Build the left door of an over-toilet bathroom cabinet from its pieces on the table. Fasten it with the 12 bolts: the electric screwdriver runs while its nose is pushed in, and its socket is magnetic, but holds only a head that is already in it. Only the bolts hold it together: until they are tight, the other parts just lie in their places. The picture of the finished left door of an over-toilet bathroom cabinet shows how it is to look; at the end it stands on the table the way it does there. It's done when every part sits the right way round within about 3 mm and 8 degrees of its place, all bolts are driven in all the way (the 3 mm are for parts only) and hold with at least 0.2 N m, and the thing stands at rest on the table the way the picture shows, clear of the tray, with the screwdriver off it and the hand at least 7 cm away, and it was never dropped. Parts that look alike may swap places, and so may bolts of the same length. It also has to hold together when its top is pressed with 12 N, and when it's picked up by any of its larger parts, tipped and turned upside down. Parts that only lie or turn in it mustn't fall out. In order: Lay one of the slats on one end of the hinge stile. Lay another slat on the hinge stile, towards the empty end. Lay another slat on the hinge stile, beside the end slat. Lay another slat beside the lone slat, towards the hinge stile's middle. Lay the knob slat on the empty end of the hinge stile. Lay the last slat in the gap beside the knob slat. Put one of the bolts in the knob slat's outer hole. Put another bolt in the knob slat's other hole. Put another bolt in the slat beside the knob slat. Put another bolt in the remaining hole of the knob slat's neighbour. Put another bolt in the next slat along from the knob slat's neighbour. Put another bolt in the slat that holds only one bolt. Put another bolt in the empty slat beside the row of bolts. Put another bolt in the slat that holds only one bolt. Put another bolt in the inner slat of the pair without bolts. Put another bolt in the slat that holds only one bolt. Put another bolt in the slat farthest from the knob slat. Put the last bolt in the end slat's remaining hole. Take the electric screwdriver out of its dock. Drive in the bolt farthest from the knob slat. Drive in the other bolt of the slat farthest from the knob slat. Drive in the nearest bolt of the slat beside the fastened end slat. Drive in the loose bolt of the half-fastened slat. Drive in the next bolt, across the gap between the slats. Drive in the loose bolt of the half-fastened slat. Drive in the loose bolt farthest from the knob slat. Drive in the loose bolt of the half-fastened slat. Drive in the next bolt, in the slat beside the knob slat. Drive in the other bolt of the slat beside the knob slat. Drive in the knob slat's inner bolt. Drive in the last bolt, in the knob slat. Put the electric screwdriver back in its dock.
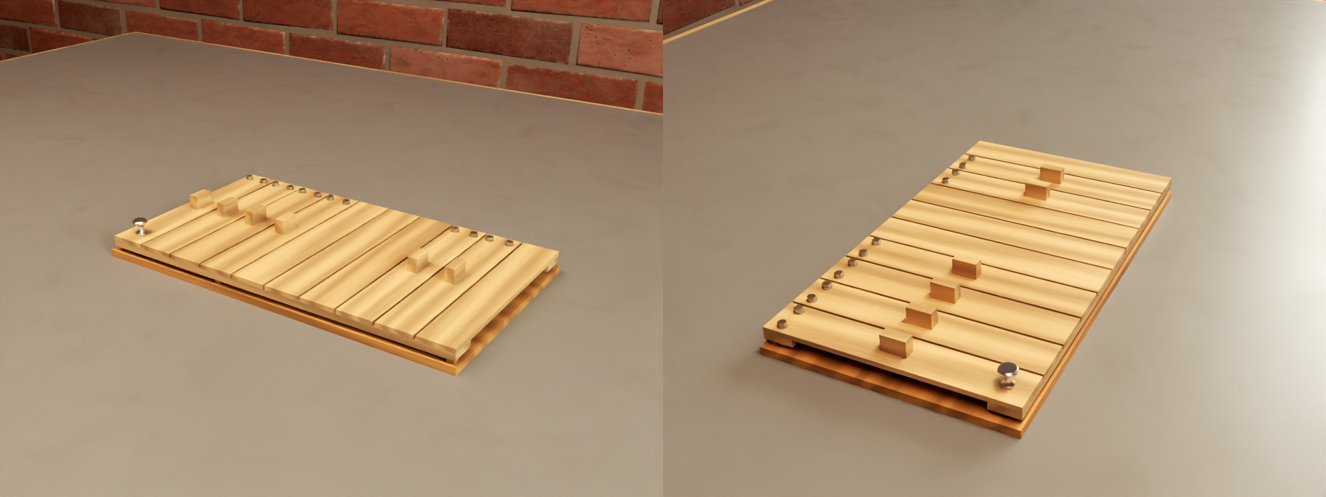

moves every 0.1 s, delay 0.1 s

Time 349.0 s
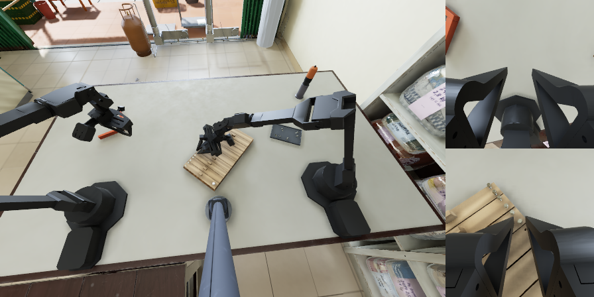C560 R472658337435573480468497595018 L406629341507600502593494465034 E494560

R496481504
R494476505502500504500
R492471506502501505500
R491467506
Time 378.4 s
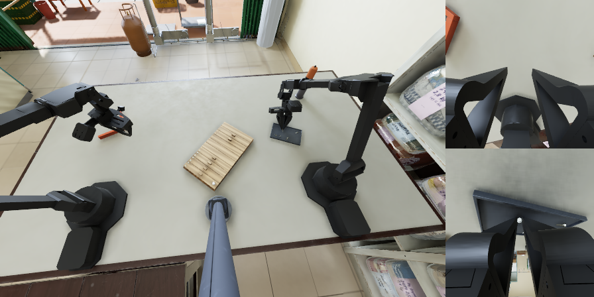C560 R578661372505580440599501511006 L406629341507600502594494465034 E494560

R497472504
R492468503505497502500
R485464501507493505500
R470465497509484509500
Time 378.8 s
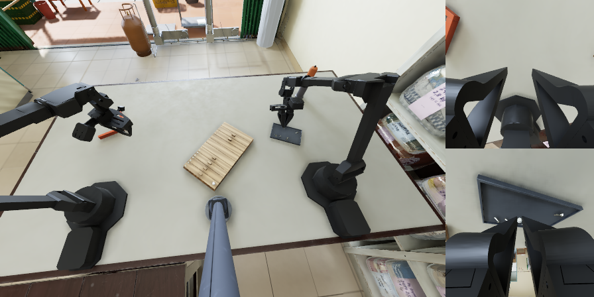C560 R578656372506580441599502512006 L406629341507600502594494465034 E494560

R452470492512474514500
R436477487515466518500
R426482485516462520500
R423484484517462521500
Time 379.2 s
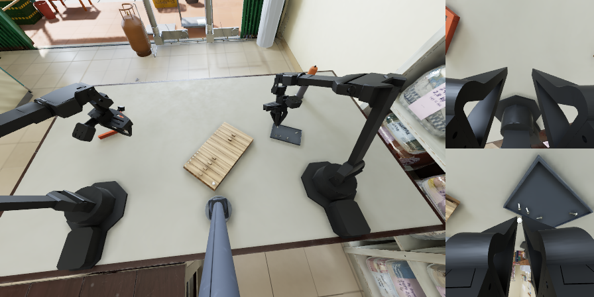C560 R565650368510586450592512538006 L406629341507600502594494465034 E494560

R423485485516463522500
R424487484515464522500
R423492483513464522500
R422494482512465521500
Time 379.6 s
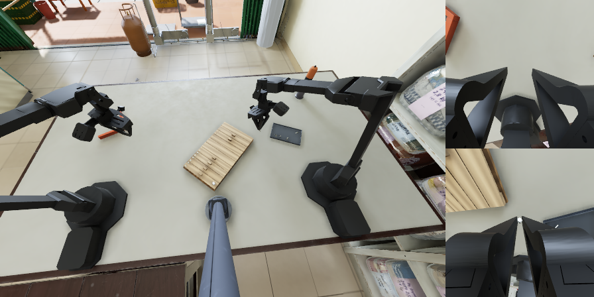C560 R542649362508594466565521573006 L406629341507600502594494465034 E494560

R422495482511466521500
R422495482511467521500
R421492482512468521500
R421490481512470521500
